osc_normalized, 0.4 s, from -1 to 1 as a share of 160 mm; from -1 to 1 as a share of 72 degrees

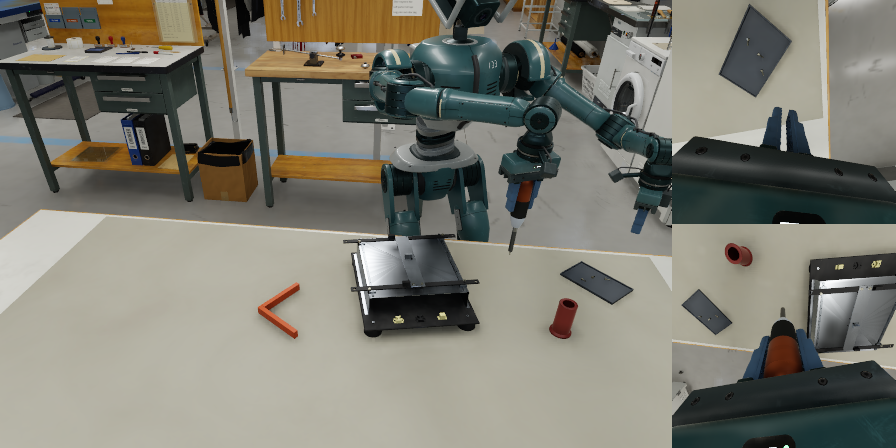R 558 -84 285, -7 0 -100, 0 -100 0, 34. L 538 291 149, 0 0 -100, -67 74 0, 9. Base. Camera 1366 -693 822, -82 19 -53, 24 97 -2

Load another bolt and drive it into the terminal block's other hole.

[0.097, -0.584, -0.115, 0.000, 0.000, 0.000, 1.00, 0.032, -0.450, -0.346, 0.000, 0.000, -0.018, 0.83, 0.000, 0.000, 0.000]
